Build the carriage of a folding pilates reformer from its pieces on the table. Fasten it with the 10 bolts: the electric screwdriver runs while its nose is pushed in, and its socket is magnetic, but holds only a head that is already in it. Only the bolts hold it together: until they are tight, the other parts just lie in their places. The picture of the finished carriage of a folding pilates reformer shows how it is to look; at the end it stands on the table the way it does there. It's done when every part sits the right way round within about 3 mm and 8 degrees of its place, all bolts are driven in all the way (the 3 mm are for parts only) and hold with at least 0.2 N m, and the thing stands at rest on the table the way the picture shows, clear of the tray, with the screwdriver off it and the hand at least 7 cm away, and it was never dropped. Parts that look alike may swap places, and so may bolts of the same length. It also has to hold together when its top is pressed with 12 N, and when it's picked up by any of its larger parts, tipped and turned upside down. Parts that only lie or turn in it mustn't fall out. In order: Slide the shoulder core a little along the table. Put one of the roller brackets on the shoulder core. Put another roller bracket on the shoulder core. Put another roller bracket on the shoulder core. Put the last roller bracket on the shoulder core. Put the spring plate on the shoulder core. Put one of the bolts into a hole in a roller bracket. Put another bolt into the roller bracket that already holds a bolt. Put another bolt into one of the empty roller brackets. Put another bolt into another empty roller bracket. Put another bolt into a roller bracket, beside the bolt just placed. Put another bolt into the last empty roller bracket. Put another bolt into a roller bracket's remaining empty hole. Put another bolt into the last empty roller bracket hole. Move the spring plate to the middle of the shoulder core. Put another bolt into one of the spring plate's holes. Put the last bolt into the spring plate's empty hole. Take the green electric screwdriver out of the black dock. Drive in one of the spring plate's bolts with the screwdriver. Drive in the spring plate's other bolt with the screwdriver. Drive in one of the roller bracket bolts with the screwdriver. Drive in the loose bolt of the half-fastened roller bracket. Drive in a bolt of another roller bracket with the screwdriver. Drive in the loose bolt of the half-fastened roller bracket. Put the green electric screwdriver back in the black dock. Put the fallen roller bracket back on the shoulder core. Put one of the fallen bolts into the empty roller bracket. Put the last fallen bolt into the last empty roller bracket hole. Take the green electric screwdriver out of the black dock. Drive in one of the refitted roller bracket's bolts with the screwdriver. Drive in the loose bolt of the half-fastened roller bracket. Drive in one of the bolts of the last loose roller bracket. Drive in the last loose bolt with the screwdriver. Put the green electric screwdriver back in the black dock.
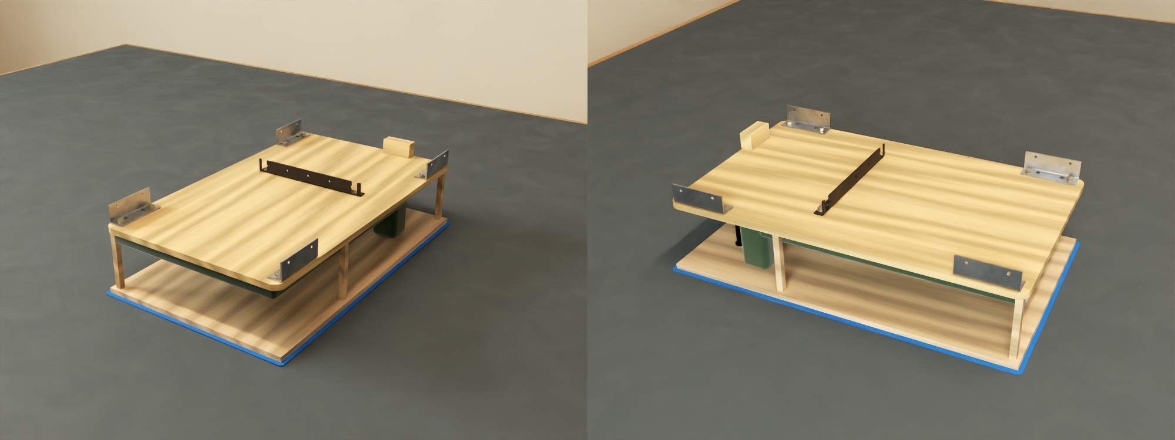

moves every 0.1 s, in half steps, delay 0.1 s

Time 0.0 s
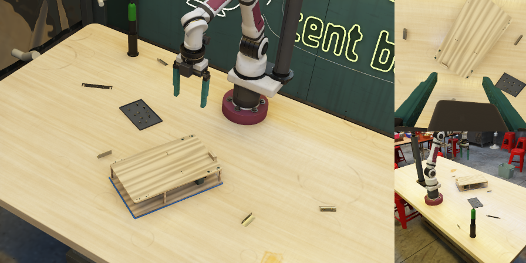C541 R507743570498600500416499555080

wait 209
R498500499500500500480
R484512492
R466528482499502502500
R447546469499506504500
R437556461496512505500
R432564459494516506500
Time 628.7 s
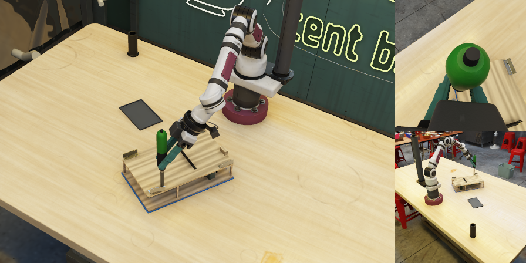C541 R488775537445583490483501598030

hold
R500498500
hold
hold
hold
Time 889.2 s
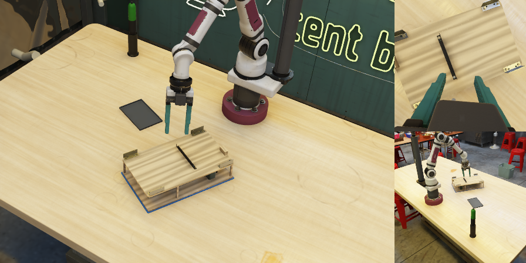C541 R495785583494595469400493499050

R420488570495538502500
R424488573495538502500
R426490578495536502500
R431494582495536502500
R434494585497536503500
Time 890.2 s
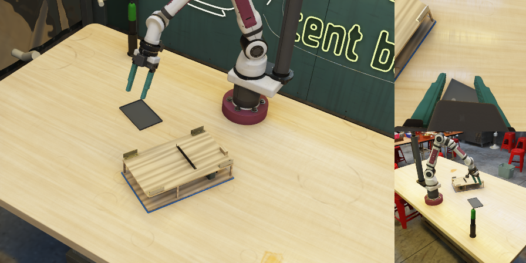C541 R461781625471590469420495560050

R463502599497536503500
R466502603497534503500
R470502604499534502500
R476504604499534502500
R482504604497534501500
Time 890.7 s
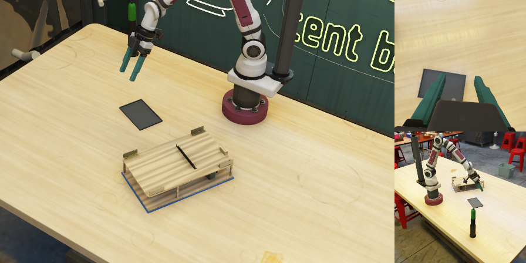C541 R453781651461589476441496581050

R486506605497534503500
R489506604499534504500
R493508606499534504500
R499508606499534502500
R505508606499532502500
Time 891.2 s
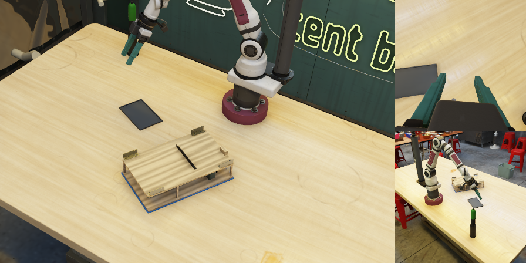C541 R451782677453587485467499595050

R507508606499532504500
R509508607499532504500
R516510605499532502500
R520512605499530502500
R524512602499528502500
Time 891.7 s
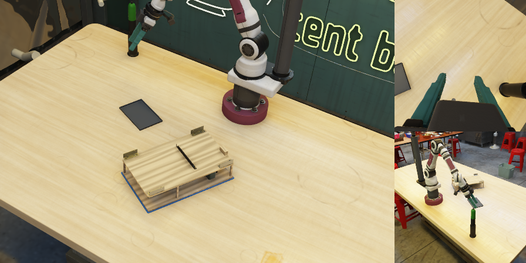C541 R454784704448585496494501600050

R526512600499528502500
R530514602501528503500
R532516600502526501500
R526516594502522501500
R515516584504518501500
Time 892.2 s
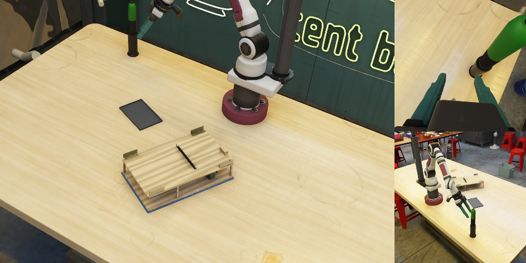C541 R462787729447584507517502598050

R497516558
R483512530504504501500
R485506512
R492502504502500501500
R497500501
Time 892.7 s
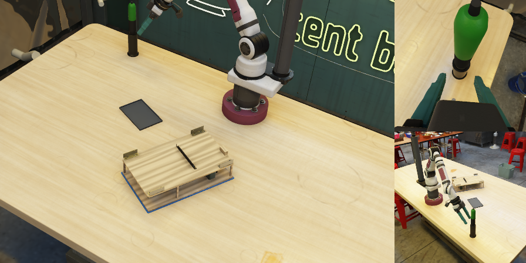C541 R461790739446584512523501597050

hold
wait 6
R497500501
R490502503
R482504504
R475506506
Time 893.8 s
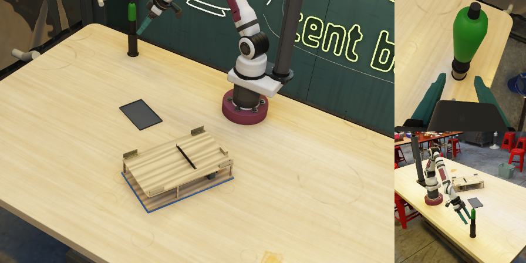C541 R460790740446583512523501597050

R468506506
R468504506
R472504507
R477502505
R484502503
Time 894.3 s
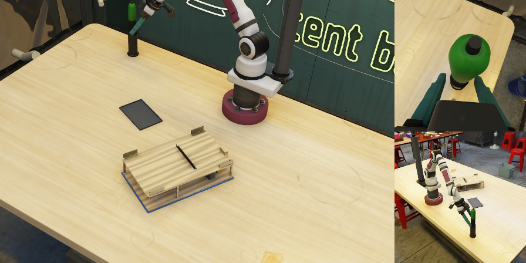C541 R452792741446584512523501597050

hold
hold
R500500500
R500500500500500500460
R500500500500500500460
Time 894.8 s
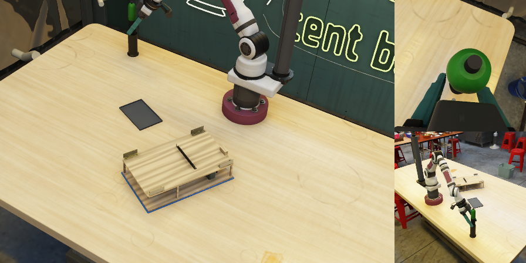C541 R450792742446583512523500597050

R500500500500500500460
R500500500500500500461
hold
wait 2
R500496500
R500494500
